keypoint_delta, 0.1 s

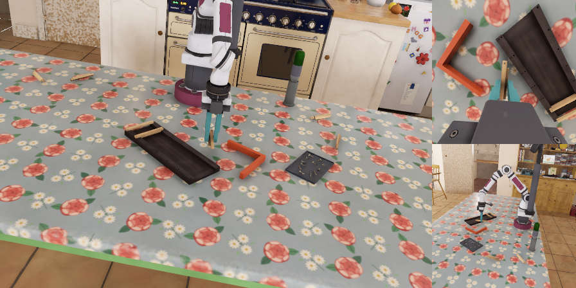R 56 590 1019, -1 100 -1, -100 -1 -3, 14. Camera 644, 6 51 86, 99 -12 0

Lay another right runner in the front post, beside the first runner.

R455498501490500490501500505
